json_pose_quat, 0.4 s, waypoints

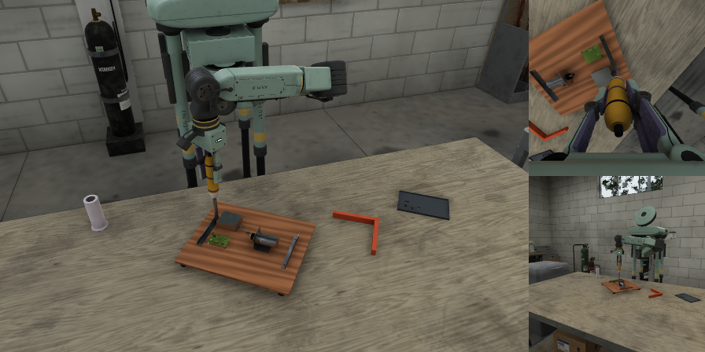R 545 -111 189, -3 0 -100, -87 -50 2, 29. Base. Camera 1392 -207 779, -78 22 -58, 28 96 -1
{"arm": {"position": [0.545, -0.111, 0.189], "rotation": [0.005, 0.865, -0.502, -0.013], "gripper": 0.029}, "base": [0.000, 0.000, 0.000]}

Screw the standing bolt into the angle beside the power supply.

{"arm": {"position": [0.545, -0.111, 0.184], "rotation": [0.005, 0.865, -0.502, -0.012], "gripper": 0.000}}
